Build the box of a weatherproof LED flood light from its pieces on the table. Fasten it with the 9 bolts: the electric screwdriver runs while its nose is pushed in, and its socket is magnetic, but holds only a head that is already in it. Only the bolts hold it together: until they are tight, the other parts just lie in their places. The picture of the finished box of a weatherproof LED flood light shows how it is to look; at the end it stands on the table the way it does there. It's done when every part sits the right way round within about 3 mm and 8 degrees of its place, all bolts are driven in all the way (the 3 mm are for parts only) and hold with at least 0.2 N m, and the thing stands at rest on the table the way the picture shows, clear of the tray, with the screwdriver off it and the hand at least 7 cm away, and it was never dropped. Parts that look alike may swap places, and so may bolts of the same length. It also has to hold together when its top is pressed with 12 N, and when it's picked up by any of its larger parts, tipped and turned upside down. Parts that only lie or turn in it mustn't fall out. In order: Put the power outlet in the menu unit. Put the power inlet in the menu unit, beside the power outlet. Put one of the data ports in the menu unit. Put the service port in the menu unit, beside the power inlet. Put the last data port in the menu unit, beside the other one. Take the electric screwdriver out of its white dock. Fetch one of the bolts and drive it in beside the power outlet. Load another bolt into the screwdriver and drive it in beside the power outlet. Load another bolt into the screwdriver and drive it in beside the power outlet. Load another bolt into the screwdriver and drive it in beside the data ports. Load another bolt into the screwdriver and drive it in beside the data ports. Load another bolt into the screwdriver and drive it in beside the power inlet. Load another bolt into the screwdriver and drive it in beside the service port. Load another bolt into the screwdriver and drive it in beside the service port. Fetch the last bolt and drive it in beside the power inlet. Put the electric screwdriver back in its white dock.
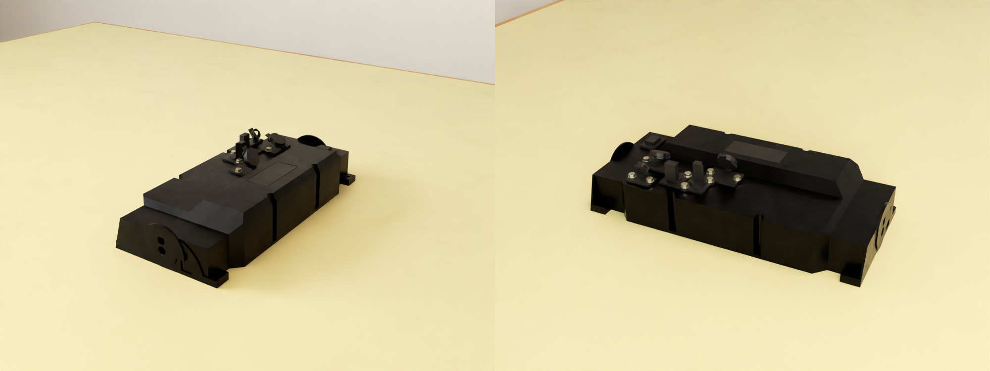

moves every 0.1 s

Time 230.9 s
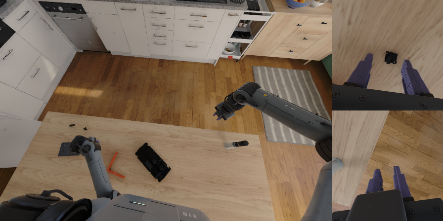C568 R586673312500600500451500587024e619570256 L379707267492600498475500597055e441647201 E510568

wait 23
L500500500500500500460
L500500500500500500460
L500500500500500500460
hold
hold
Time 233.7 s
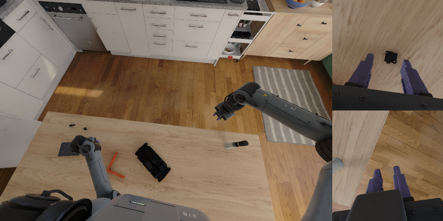C568 R586673312500600500451500587024e619570256 L379707267492600498475499597046e441647201 E510568

L500500500500500500460
L500500500500500500468
hold
hold
